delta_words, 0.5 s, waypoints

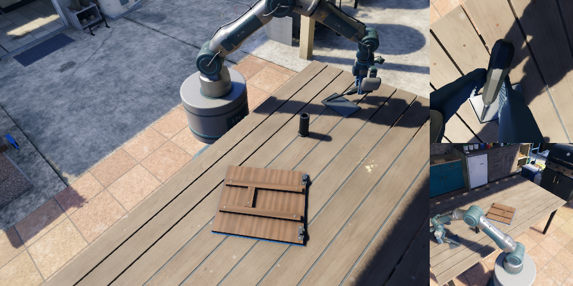R 513 953 1132, 7 100 0, -2 0 -100, 29. Base. Camera 1770, -11 72 69, 99 15 0

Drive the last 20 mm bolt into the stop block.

R left 1 down 3 away 1 tipaway 8 ccw 3 close 29
